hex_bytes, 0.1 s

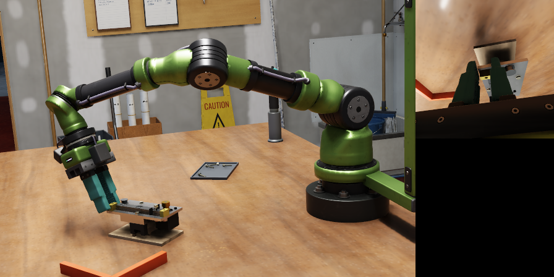R -226 391 1226, 34 91 -22, 53 0 85, 20. Camera 455, -1 22 98, 100 7 0

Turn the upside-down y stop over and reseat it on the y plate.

7FD7FD7DC800800800C87
